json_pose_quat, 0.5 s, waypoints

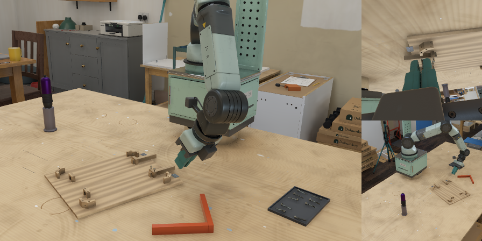R 391 142 84, -16 -58 -80, 97 -24 -2, 6. Camera 1094 614 485, -78 -53 -33, -57 82 2
{"arm": {"position": [0.391, 0.142, 0.084], "rotation": [0.189, 0.745, 0.587, -0.255], "gripper": 0.006}}

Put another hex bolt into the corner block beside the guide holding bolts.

{"arm": {"position": [0.398, 0.129, 0.068], "rotation": [0.219, 0.731, 0.576, -0.292], "gripper": 0.000}}
